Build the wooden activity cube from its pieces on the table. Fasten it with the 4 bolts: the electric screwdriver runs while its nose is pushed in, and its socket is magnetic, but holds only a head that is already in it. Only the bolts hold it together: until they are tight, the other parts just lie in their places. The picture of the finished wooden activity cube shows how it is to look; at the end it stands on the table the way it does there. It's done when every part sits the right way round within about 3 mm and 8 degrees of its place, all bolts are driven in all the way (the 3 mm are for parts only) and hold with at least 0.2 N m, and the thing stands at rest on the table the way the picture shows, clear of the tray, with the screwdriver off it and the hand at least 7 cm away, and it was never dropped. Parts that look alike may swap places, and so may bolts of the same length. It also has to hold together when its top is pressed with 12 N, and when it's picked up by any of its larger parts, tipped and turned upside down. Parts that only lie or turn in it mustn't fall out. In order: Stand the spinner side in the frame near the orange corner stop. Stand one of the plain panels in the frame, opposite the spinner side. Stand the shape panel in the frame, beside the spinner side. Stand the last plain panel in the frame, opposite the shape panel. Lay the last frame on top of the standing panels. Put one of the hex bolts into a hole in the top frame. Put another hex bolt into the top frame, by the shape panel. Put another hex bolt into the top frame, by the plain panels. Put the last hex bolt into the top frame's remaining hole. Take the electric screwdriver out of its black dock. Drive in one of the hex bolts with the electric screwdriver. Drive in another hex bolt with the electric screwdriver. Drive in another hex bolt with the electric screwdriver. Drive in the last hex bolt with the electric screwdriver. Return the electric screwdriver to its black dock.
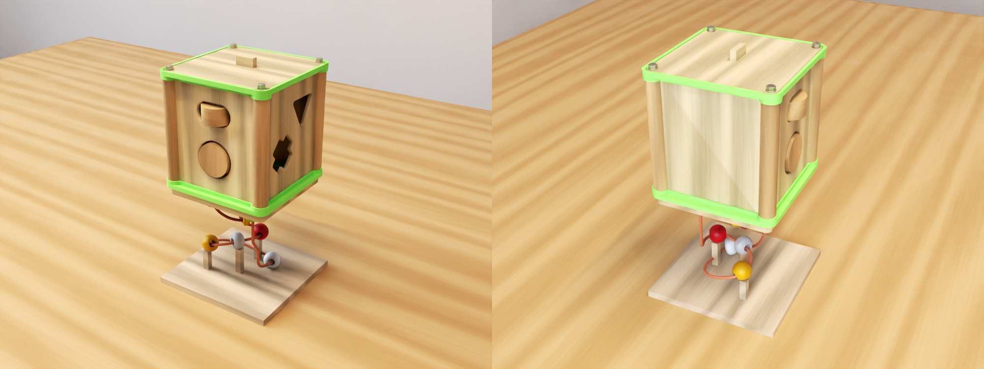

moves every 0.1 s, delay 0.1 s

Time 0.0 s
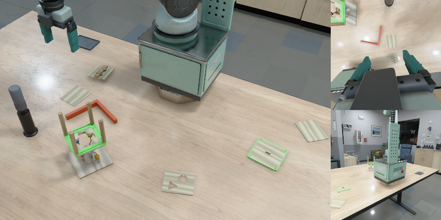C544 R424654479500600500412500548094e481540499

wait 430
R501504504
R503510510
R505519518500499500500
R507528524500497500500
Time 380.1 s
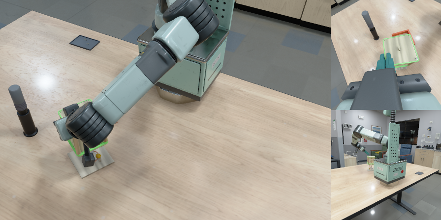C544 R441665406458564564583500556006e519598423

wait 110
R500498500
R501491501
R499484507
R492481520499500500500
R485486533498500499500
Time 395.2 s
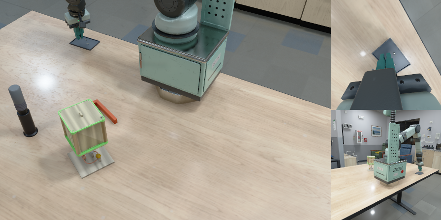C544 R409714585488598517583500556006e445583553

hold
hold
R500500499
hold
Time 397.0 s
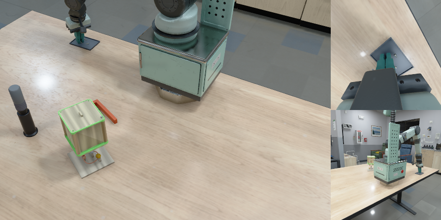C544 R410718584488598517583500556006e443587553

hold
R500500500
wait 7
R500500500500500500514
R500500500500500500506
hold
hold
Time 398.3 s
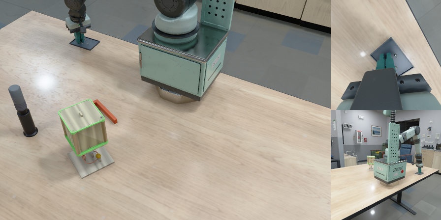C544 R409718584488598517583500556012e443587553

hold
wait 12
R500496500499498499500
R499490500498495498500
R498489499496489497500
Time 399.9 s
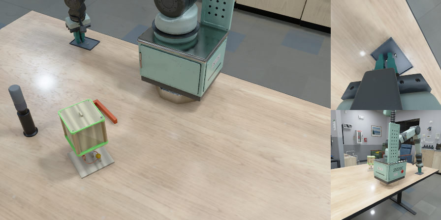C544 R410717584489598516582500558012e443586554

R499492498494482495500
R499494499493480494500
R498497500494482494500
R498503500497488496500
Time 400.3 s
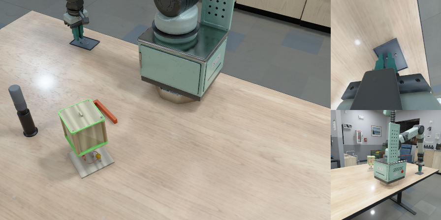C544 R409714584493600506565500576012e450585563

R499508500499494498500
R500506500
hold
R500501500
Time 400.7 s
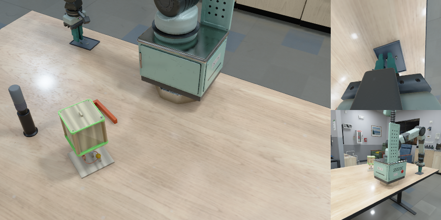C544 R408716584496600503558500581012e451588566

hold
hold
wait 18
R501502499
R502503498
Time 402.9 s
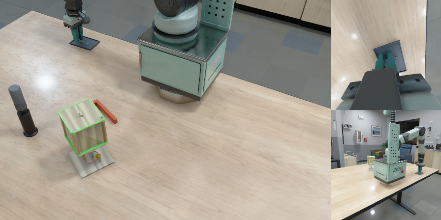C544 R408716584496600503558500581012e451588566

R501504499
R500503500
R500503500
R500503500
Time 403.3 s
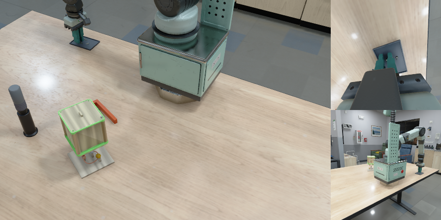C544 R409718583496600503558500581012e451589566

R499503500
R500502500
R501502500
R500502500
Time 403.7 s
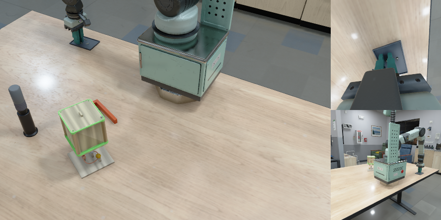C544 R409719583496600503558500581012e450590566

hold
R500500500
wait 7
R499500500500500500488
hold
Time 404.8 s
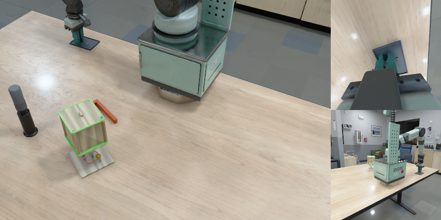C544 R409719583496600503558500581012e450590566

hold
hold
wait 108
R500498499
R501492494
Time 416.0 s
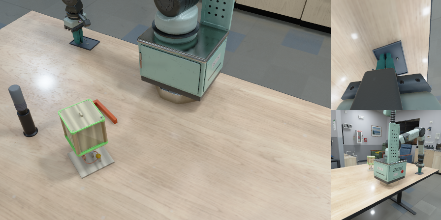C544 R408719583496600503558500581006e450590566

R501486487500497501500
R499484475501490503500
R496484465503482505500
R493485459504476507500
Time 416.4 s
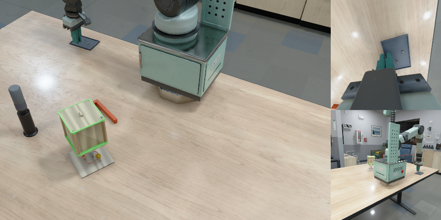C544 R408713575492600504549501587006e450585562

R491485455503473509500
R491486452502473510500
R491485450501473510500
R492483448500473509500
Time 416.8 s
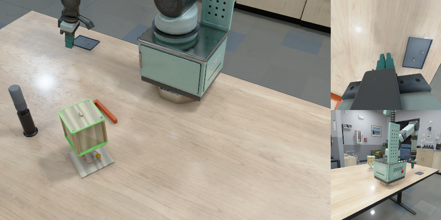C544 R404707555477597503512500599006e448575550

R494482448499475509500
R497483449498477509500
R500484448498477508500
R502484446497478507500
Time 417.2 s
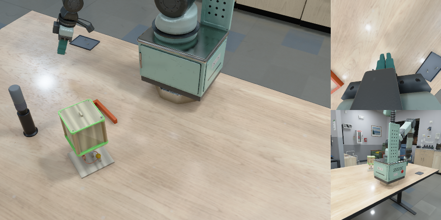C544 R402699533465593491475500597006e448568540

R504484445496479507500
R507483445496479507500
R510484446496479506500e505490482
R513485447495480505500
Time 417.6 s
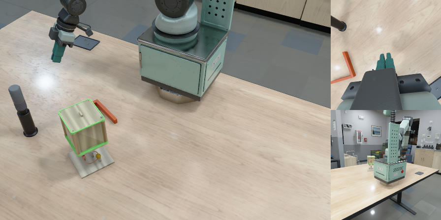C544 R403692509461589475446500584006e450563532

R516485448495481505500
R517485451495481505500
R519484452494481505500
R522484454494481504500
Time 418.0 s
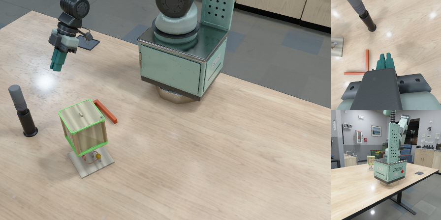C544 R410685487464583457424500564006e452559526

R524483455494481503500
R527481455494482503500
R531480454493482503500
R532480456493482502500e506495498
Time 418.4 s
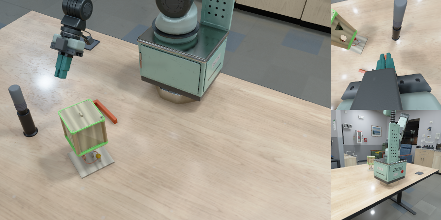C544 R421677467474577442409500541006e455556523

R533481459494481501500
R536482461493481501500
R537484463493482501500
R535485464493483500500
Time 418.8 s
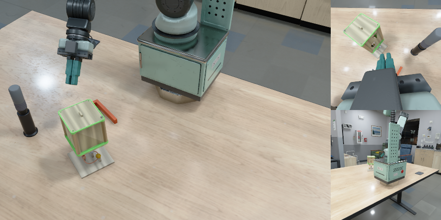C544 R435669449490570430401500514006e457554521

R532485466494485500500
R526488471496489500500
R518493476498494500500
R511499481498497500500
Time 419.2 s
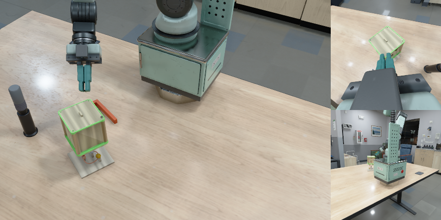C544 R448664435504565424400500495006e457554517

R506504487
R503506493
R501505497
R500503499
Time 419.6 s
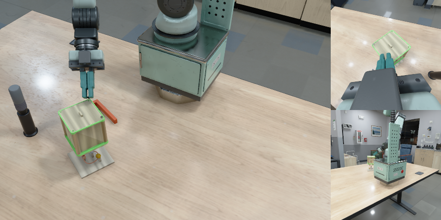C544 R450665430505564423400500493006e455555512

R500501500501500500500
hold
hold
hold
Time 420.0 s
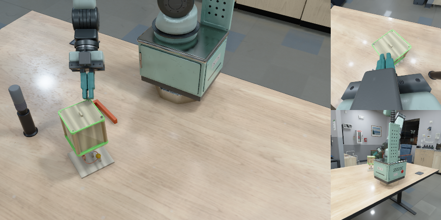C544 R450666430505565424400500493006e455555512

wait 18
R499501500
R498501499
R499501499
R500502500
R500502500
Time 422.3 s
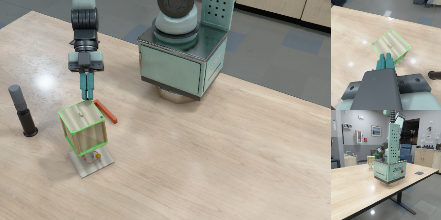C544 R450666430505565424400500493006e454556512

R500502499
R500502499
hold
hold
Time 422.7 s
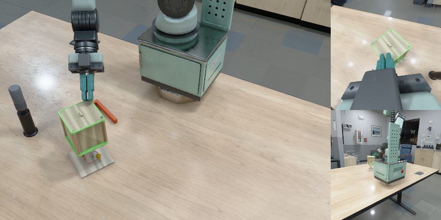C544 R450667430505565424400500493006e453556511

hold
hold
hold
hold
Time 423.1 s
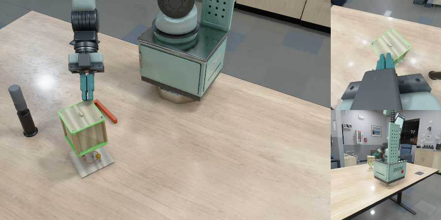C544 R450667430505565424400500493006e453556511

hold
hold
hold
hold
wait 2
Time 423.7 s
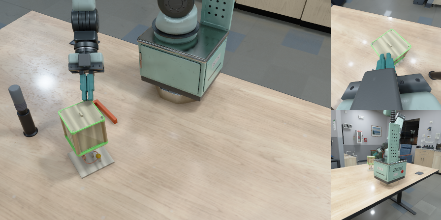C544 R450667430505565424400500493006e453556511

hold
hold
hold
hold
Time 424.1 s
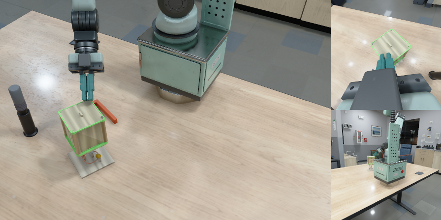C544 R450667430505565424400500493006e453556511

hold
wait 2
R500500500497500500500
R500500501491500499500
R500500502485499499500
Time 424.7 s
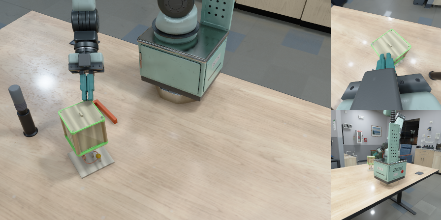C544 R450667430505564423400500493006e453557511

R499500502483500499500
R500500502483500498500
R500500502483500498500e473536523
R500500502485500499500
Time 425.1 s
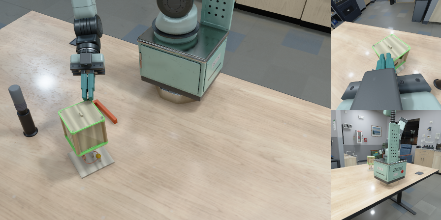C544 R450666431506544410400500493006e444567518

R500501501491500499500
hold
hold
R499500500
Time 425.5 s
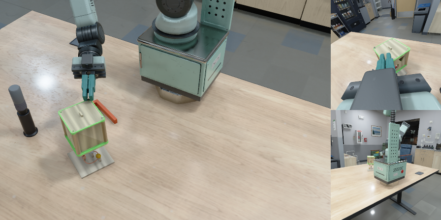C544 R450666431507530405400500493006e438577524

hold
hold
hold
hold
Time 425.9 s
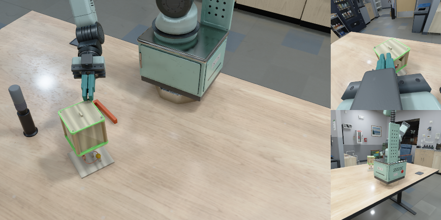C544 R449666431507530405400500493006e438577524

hold
hold
hold
hold
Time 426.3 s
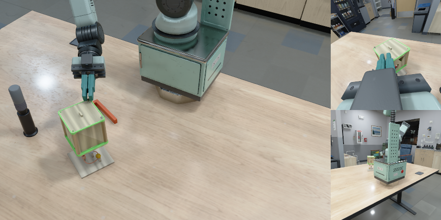C544 R449666431507530405400500493006e438577524

hold
hold
hold
R500500500500500500514
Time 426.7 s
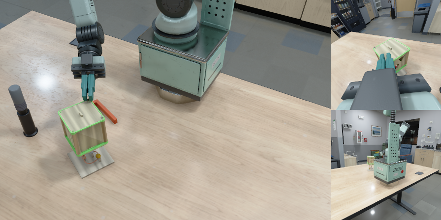C544 R449666431507530405400500493006e438577524

R500500500500500500506
hold
hold
hold
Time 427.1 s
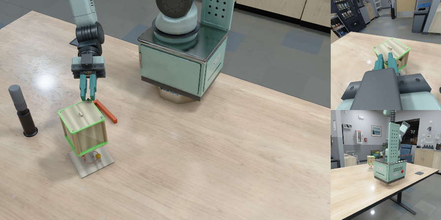C544 R449666431507530405400500493012e438577524

hold
hold
hold
hold
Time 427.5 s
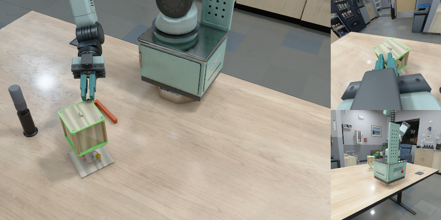C544 R449666431507530405400500493012e438577524

hold
hold
hold
hold
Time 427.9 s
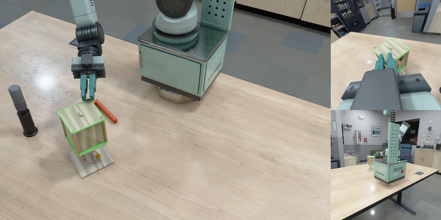C544 R449666431507530405400500493012e438577524

hold
hold
hold
hold
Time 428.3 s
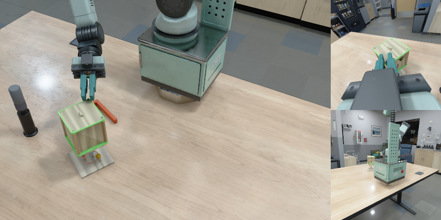C544 R449666431507530405400500493012e438577524

hold
hold
hold
hold
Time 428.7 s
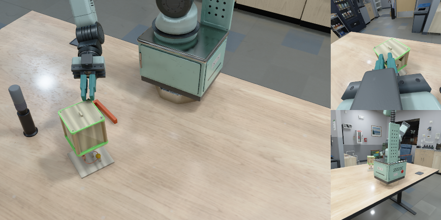C544 R449666431507530405400500493012e438577524

hold
hold
hold
hold
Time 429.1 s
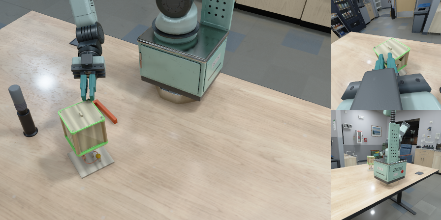C544 R449666431507530405400500493012e438577524

hold
hold
hold
hold
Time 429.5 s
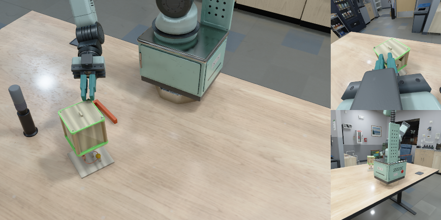C544 R449666431507530405400500493012e438577524

hold
hold
hold
hold
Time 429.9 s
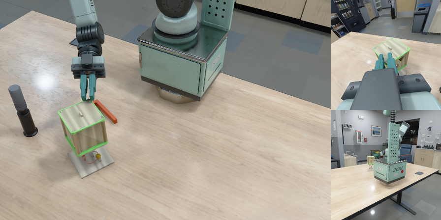C544 R449666431507530405400500493012e438577524

hold
hold
hold
hold
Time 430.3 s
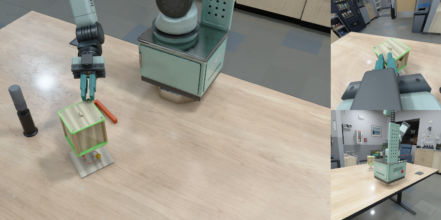C544 R449666431507530405400500493012e438577524

hold
hold
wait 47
R500498502
R498494509
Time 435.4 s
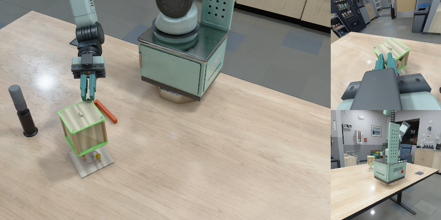C544 R449666431507530405400500493012e438577524

R491493516501503500500
R478498521503510500500
R468503522504515500500
R461507522504517500500
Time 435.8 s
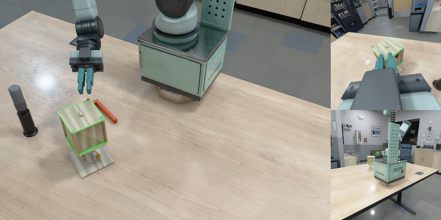C544 R445665437500532405400500500012e441572528

R460510521504518500500
R461511522504519500500
R461511524505520499500
R462511526505520498500
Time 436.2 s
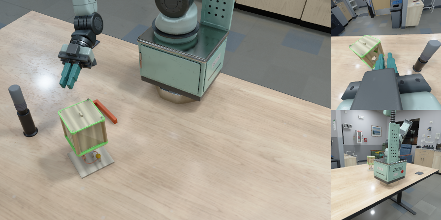C544 R428668447476538411403500526012e443571531

R465511528505520498500
R466511532505521498500
R468510535504520498500
R470510538504520497500
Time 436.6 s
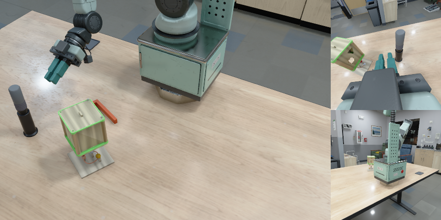C544 R413673460452545425415500553012e444570531

R472509539504520497500e503498504
R475507541504521497500
R477507542503521496500
R479509542503521496500
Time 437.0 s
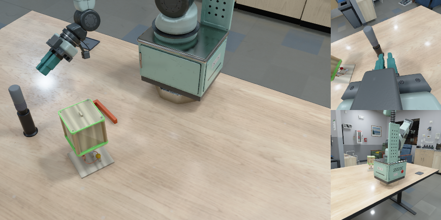C544 R401677477435551444435500576012e445569533

R482510543503521496500
R486511545503522495500
R489511547502522495500
R493510547502521495500e501501504
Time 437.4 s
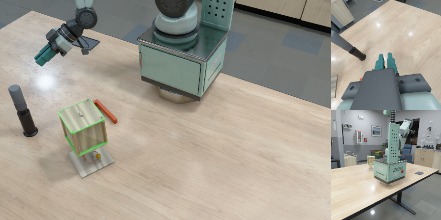C544 R394681496425558469462500592012e446568533

R496509546502521495500
R499510547501522495500
R501510546500522495500
R503510547500522494500
